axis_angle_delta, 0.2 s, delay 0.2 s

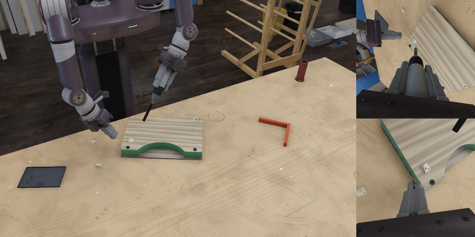R 469 -158 86, 9 46 -88, 73 57 37, 2. L 449 57 230, 20 -60 -77, 6 80 -60, 32. Base. Camera 1415 -361 899, -70 35 -62, 46 89 -1

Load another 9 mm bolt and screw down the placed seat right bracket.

right position: -0.1 6.2 0.4; rotation: 0.29 0.46 -0.84 33.9; gripper: 0.0
left position: 0.0 0.0 0.1; rotation: -0.93 -0.34 -0.11 0.1; gripper: 2.2
base: 0.0 0.0 0.0
